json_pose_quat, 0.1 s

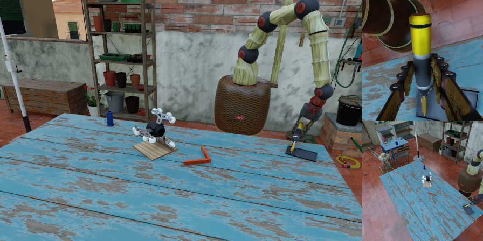R 317 331 73, -24 -19 -95, 20 95 -24, 30. Base. Camera 1643 -17 664, -89 -23 -41, -25 97 2
{"arm": {"position": [0.317, 0.331, 0.073], "rotation": [0.108, -0.115, -0.982, 0.107], "gripper": 0.030}, "base": [0.000, 0.000, 0.000]}

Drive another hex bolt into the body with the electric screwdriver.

{"arm": {"position": [0.319, 0.330, 0.072], "gripper": 0.000}}
